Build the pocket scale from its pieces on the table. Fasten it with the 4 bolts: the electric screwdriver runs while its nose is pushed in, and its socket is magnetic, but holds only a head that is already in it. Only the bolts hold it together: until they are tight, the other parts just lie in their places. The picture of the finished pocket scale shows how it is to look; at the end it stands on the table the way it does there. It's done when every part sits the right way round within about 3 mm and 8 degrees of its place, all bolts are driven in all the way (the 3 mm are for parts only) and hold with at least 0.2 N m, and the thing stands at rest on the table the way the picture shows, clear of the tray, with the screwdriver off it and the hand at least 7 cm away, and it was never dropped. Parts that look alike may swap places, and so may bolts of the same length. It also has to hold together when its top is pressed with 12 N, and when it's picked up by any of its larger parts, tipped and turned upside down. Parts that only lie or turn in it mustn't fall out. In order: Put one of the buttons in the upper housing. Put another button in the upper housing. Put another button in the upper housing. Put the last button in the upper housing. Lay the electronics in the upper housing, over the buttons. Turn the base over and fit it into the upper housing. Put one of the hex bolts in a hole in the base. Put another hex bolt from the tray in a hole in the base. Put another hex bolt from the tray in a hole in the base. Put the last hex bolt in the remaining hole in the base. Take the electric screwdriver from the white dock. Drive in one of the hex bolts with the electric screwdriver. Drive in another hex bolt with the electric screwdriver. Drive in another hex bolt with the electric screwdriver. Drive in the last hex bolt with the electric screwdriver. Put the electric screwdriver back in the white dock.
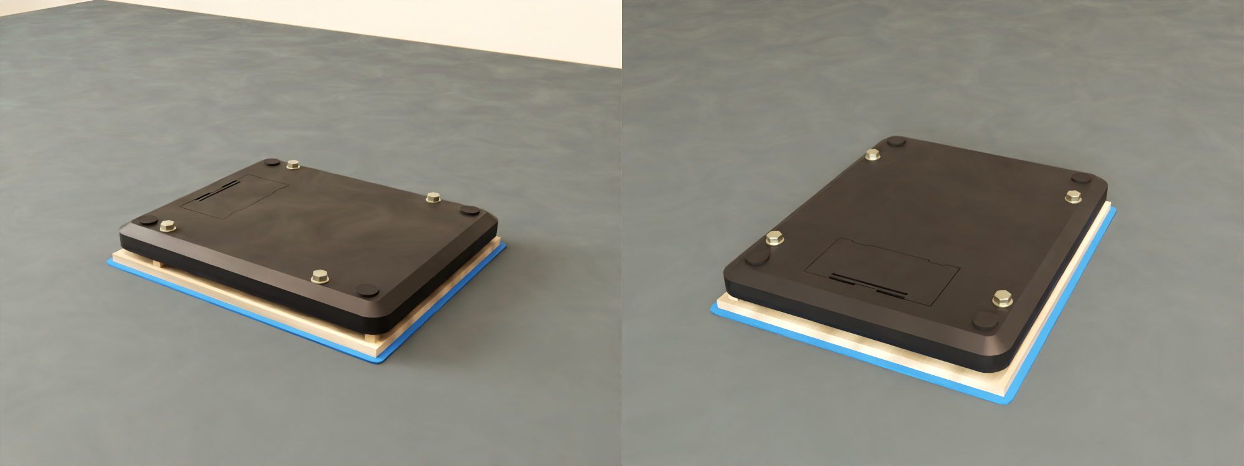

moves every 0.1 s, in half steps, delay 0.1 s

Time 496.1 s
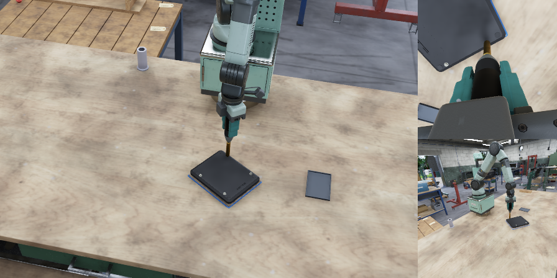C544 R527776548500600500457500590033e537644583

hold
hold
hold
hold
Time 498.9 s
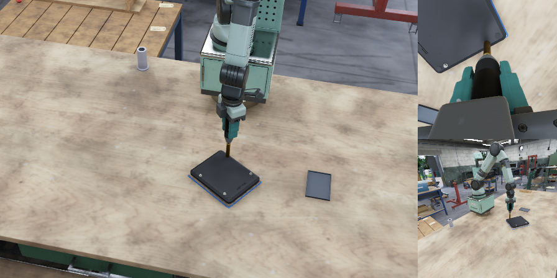C544 R528777548500600500456500590033e536645582

hold
hold
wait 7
R500506500
R500496500
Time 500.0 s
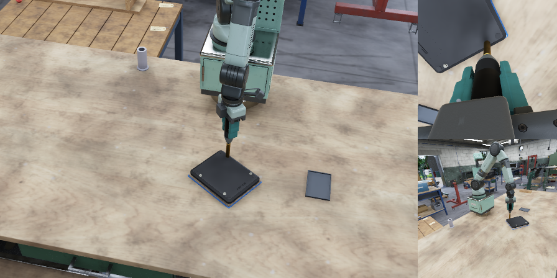C544 R527777548500600500456500590033e536645582

R500484500
R499470502
R488458509
R463462532
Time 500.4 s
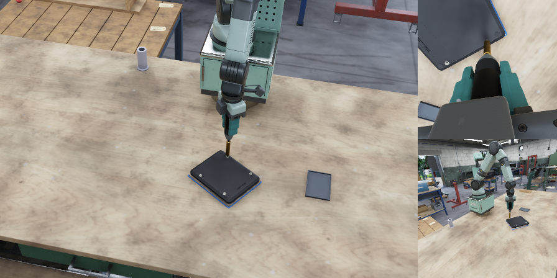C544 R527773548500600500457500590033e537643585

R436474554
R424482568
R421484571
R420484572
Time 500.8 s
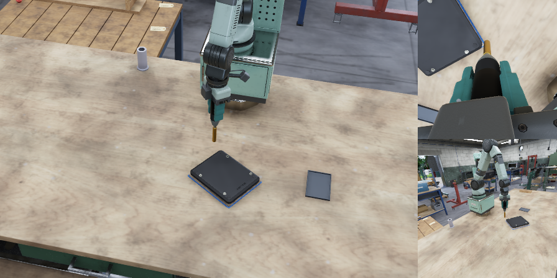C544 R516768558500600500457501590033e530637593

R420484570
R418484571
R421486571
R426486572
